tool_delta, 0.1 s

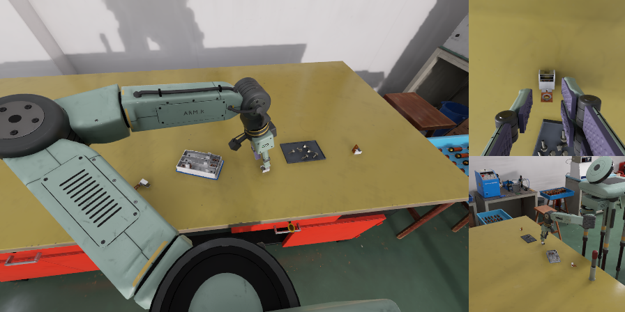R 95 470 376, 24 97 9, -34 0 94, 31. Base. Camera 540, 0 77 63, 100 0 0

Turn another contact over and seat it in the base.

R503500512 B500500500
